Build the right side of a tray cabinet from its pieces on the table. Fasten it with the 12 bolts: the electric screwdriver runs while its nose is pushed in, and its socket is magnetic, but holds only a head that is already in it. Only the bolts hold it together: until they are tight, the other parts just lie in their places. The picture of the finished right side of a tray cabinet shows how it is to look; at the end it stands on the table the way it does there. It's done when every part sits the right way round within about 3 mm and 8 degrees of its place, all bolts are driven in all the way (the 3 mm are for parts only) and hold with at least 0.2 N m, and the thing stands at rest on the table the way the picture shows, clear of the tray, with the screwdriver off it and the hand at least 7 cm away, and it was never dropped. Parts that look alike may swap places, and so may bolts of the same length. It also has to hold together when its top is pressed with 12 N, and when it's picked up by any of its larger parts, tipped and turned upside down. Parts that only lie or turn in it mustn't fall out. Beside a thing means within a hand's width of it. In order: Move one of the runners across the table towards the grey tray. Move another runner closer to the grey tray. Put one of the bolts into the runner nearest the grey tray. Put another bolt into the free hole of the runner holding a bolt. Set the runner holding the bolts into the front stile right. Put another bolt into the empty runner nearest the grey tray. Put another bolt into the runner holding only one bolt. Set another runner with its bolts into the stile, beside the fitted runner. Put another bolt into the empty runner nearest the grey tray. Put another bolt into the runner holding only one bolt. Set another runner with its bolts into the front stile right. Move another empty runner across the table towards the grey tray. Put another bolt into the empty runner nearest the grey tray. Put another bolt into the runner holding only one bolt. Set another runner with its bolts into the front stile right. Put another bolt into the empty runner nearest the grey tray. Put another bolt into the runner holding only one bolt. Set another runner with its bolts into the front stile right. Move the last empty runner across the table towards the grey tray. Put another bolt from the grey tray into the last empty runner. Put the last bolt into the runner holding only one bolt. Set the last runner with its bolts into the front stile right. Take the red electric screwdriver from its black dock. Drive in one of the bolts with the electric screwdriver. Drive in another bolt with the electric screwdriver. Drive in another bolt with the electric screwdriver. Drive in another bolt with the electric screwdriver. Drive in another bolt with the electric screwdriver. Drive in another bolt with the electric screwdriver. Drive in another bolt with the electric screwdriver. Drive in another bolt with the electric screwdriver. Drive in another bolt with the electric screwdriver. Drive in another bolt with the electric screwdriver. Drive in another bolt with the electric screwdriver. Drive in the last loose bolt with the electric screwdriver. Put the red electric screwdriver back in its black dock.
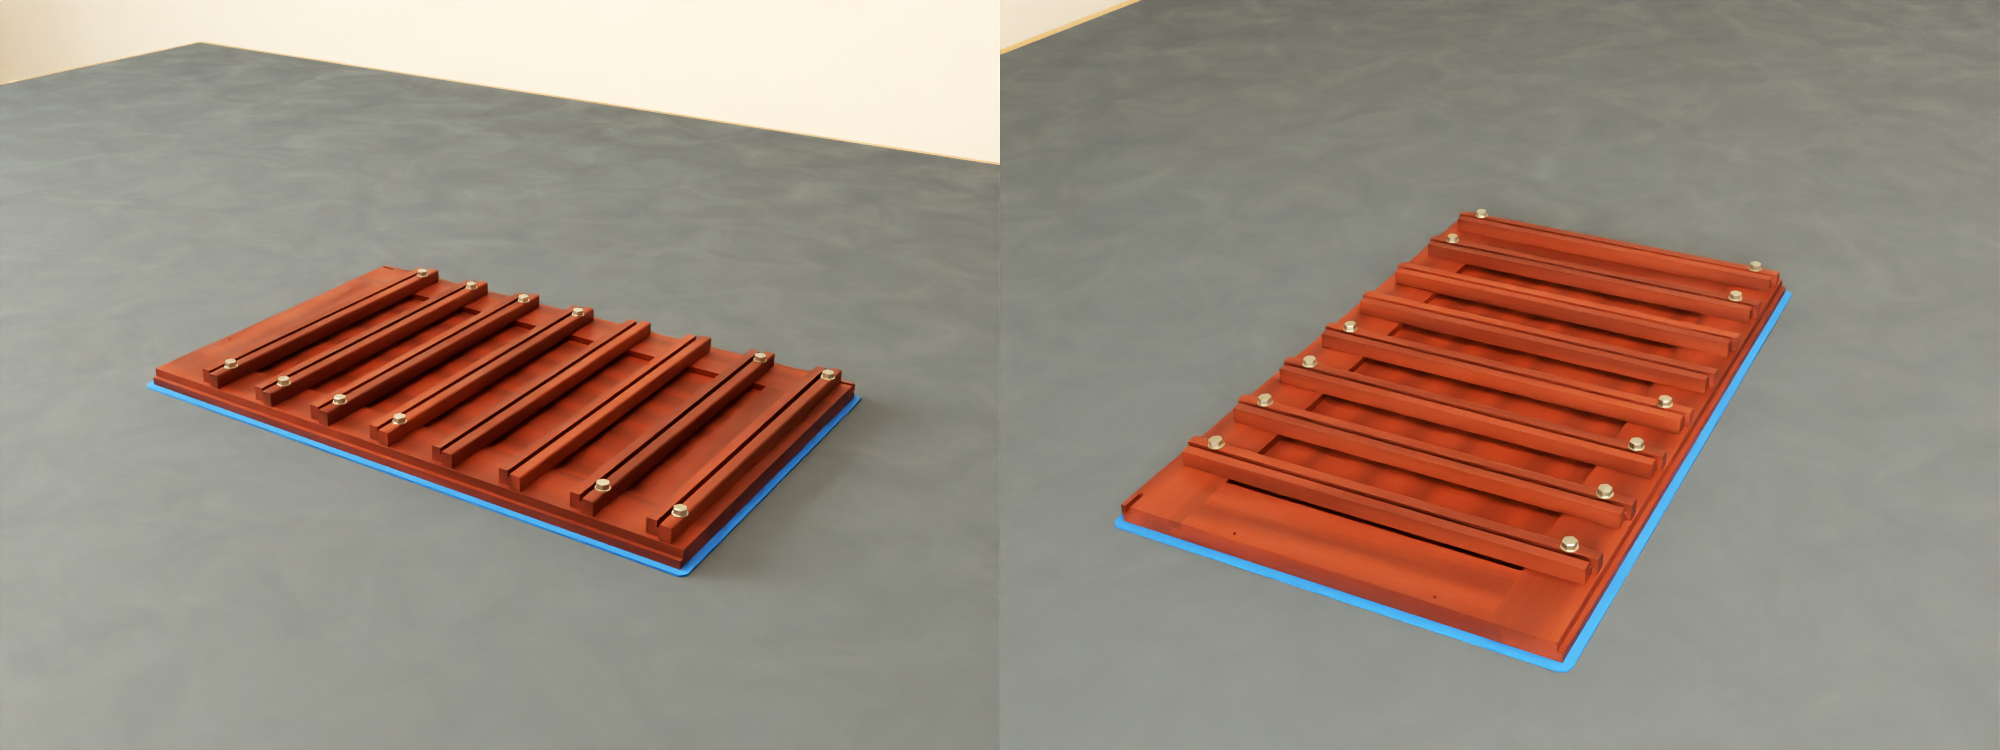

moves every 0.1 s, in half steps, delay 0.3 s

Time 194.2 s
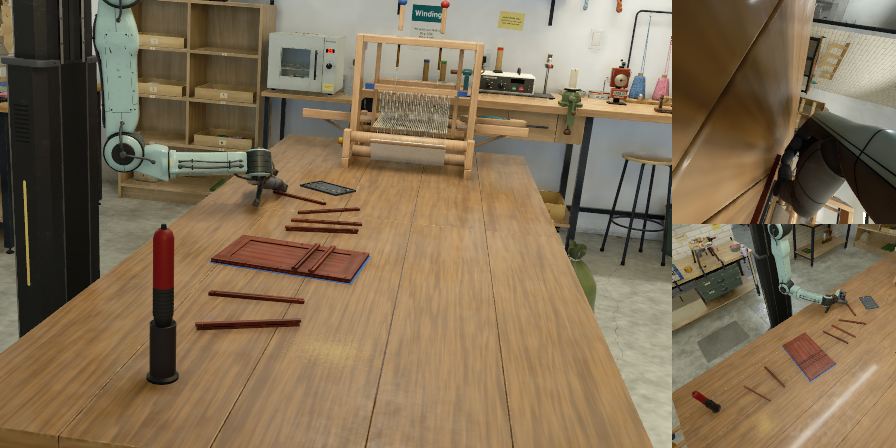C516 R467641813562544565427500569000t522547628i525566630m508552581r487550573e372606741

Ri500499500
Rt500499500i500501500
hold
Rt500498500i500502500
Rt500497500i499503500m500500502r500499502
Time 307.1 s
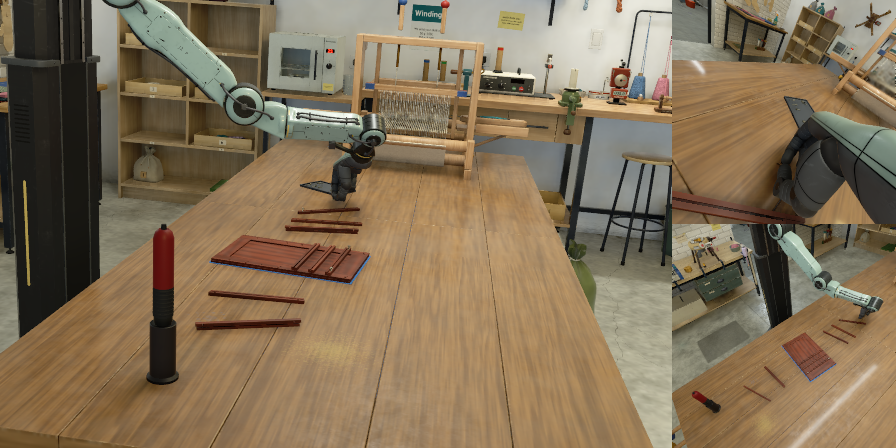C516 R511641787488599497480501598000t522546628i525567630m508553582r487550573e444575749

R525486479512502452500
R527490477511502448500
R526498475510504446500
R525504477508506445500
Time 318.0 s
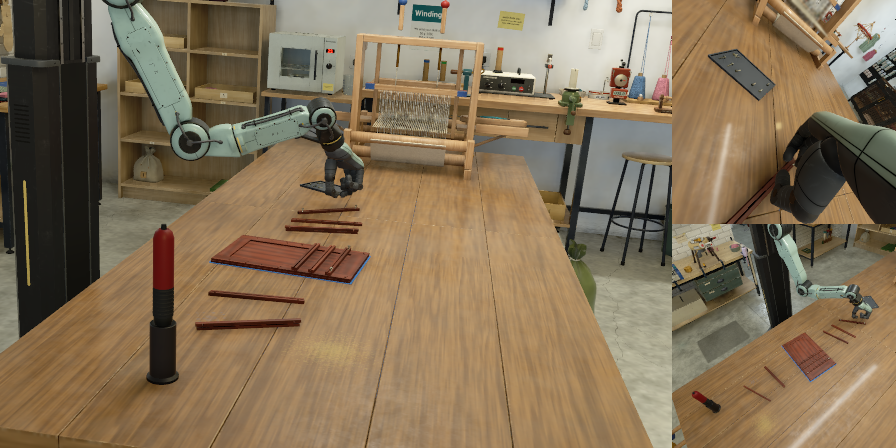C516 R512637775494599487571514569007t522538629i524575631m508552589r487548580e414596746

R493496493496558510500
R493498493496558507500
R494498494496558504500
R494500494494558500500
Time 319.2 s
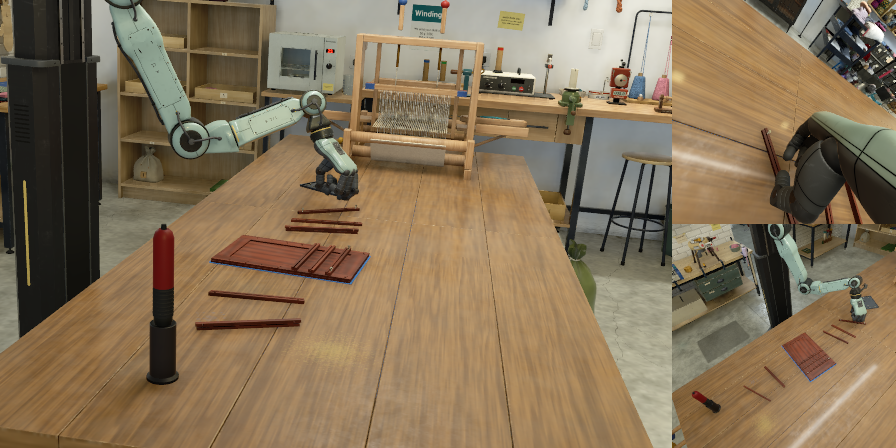C516 R507636770484599506584516447008t522537629i524576631m508552589r487548580e410598753

R490492493499550476500
R494500494499544479500
R496510496499534484500
R497522497500518492500
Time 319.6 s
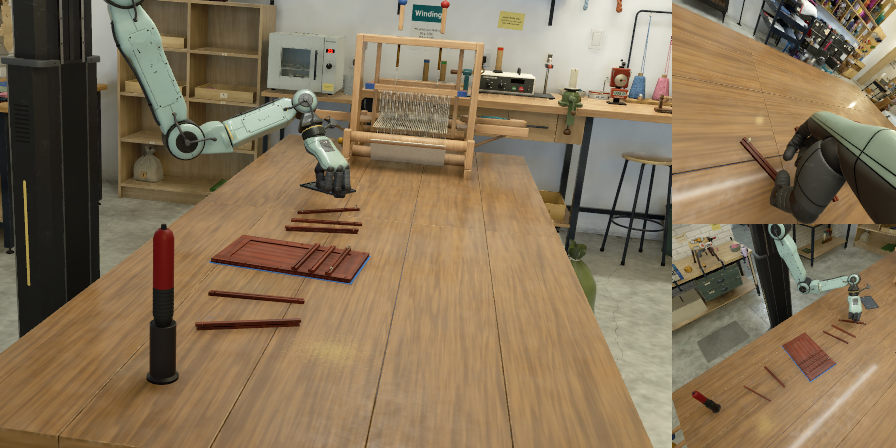C516 R506634769502600508561505421008t522537629i524576631m508552589r487548580e407599755

R497530500
R499520501
R500506500
hold
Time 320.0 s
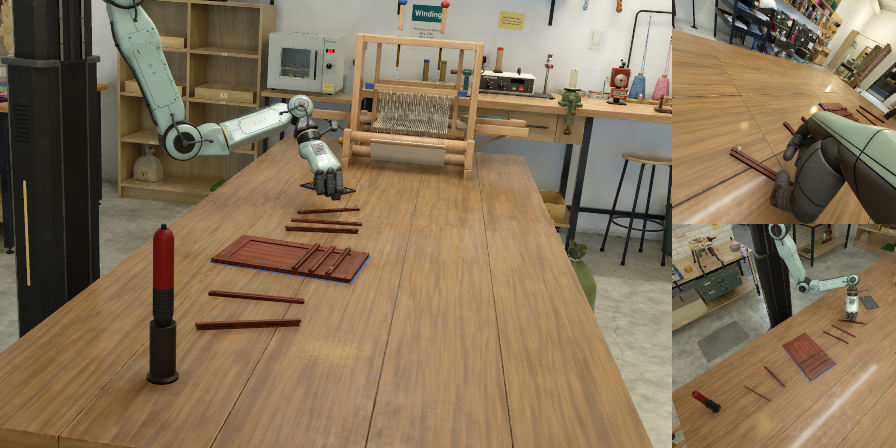C516 R505637767513599507544500410008t522537629i524576631m508552589r487548580e404599755

hold
R500500500
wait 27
R500508500
R500520500497500500500
R500526500
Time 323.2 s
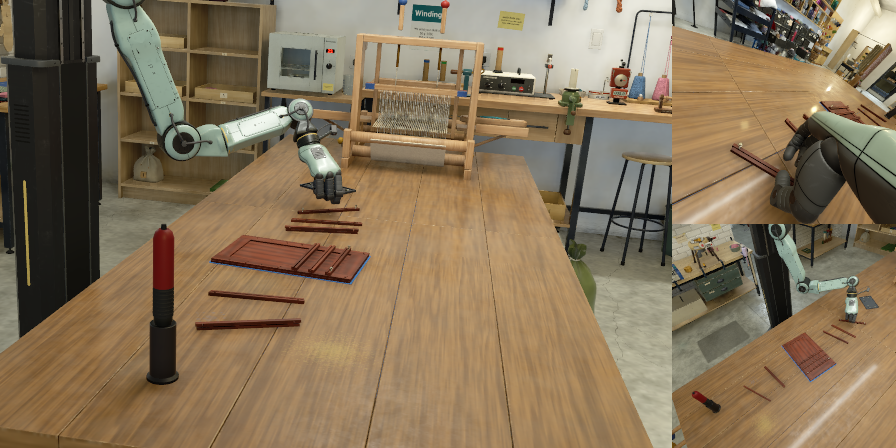C516 R505639768513599507544500410008t522537629i524576631m508552589r487548580e404600755

R501524501
R500522500
R500518500
R500512500
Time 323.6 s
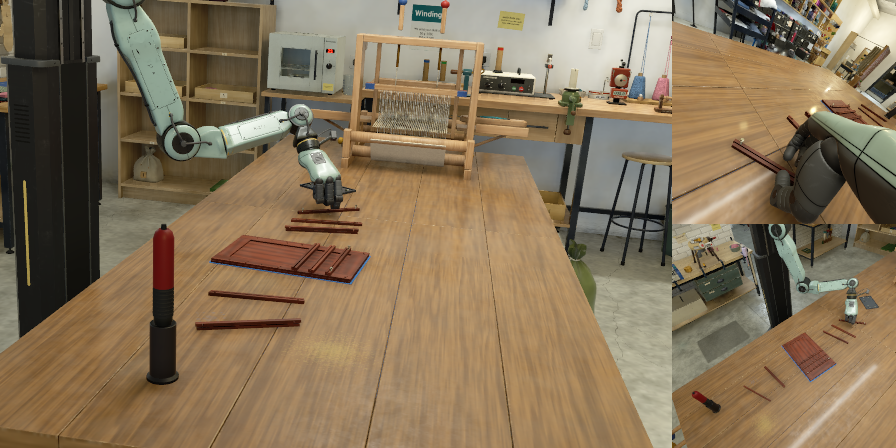C516 R505643768513599505544499410008t522537629i524576631m508552589r487548580e403600755

hold
hold
hold
Rt501499501
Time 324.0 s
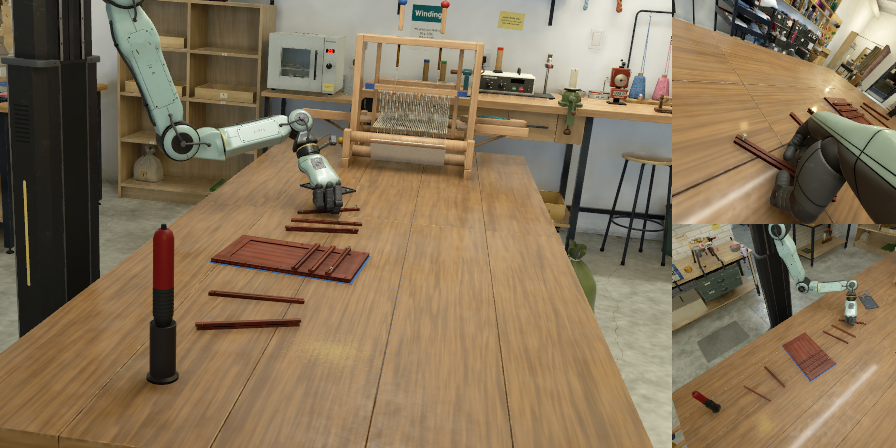C516 R506646768513599506544499410008t522537628i524576630m508552589r487548580e403600755

hold
Rt501502500i500497500
Rt501501500i500498500
R500502500t501504499i501496499m500500497r500500497
Rt501506498i501494498m500500496r500500496
hold
Rt500505498i500496498m500500496r500500497
Rt500504499i501497499m500500496r500500497
Rr500500497
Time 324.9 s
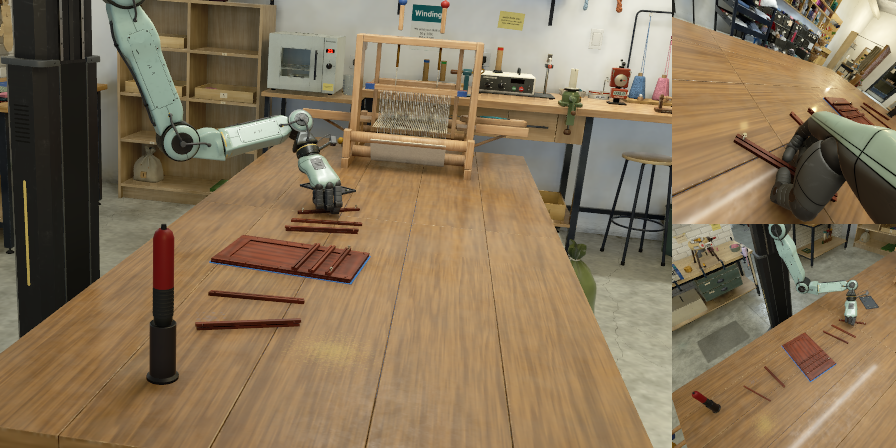C516 R506646768513599506544499410001t523542627i525571629m508552586r487548576e403600755

Rt500504499i501496499m500500496r500501497
Rt500504499i500495498m500500496r500501497
Rt500505499r500501497
Rm500501497r500501497
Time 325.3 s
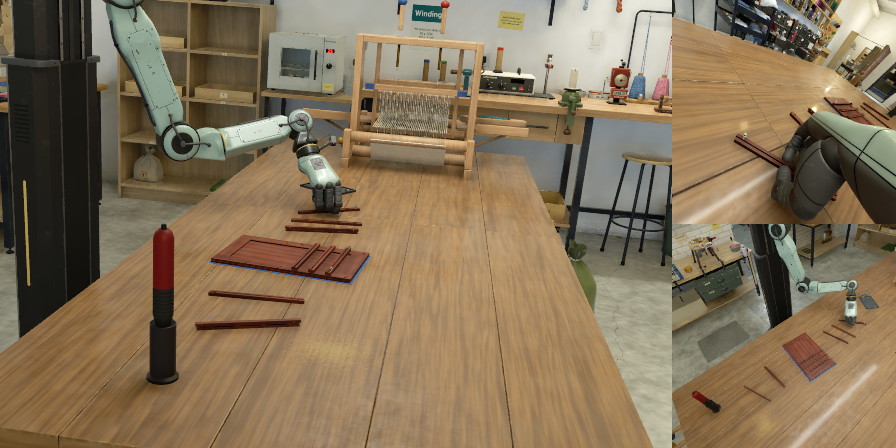C516 R505646768513599506544499410000t523543627i525570629m508552582r487549573e403600755

Ri501494498
Rm500501498r500501498
R500500500r500502499
hold
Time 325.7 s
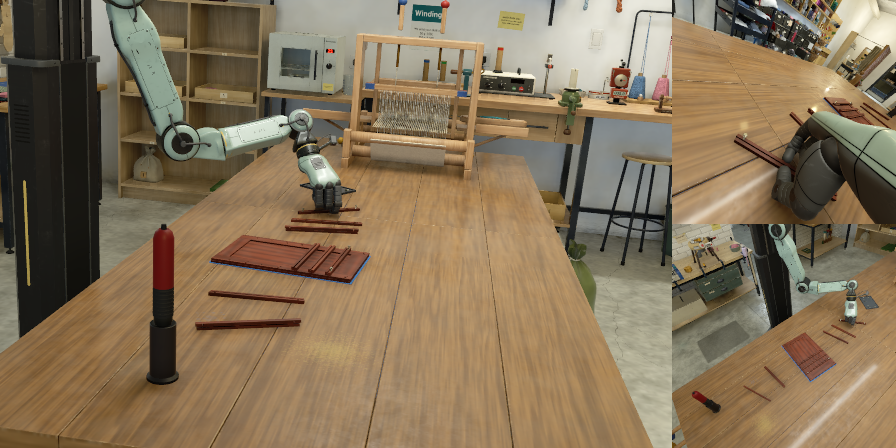C516 R506646768513599506544499410000t523543628i524570630m508553577r487550569e403600755

R500500500
R500498500
hold
R500498500t500506497i501494497
R500498500
